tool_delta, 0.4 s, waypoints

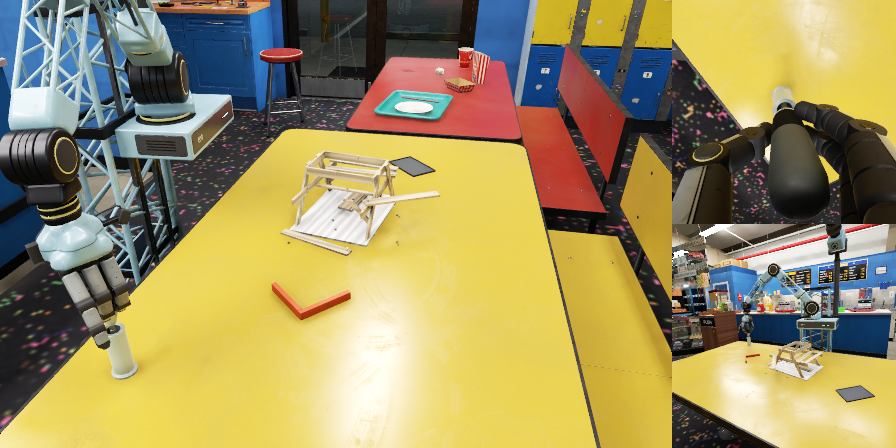R -423 565 720, 7 100 0, 69 -5 -72, 23, tips 0 -21 175, 30 20 177, 0 26 178, -30 95 176. Base. Camera 729, 0 49 87, 100 1 0

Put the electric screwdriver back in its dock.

R497500519500498500486t500524490i500479491m500480493 B500500500
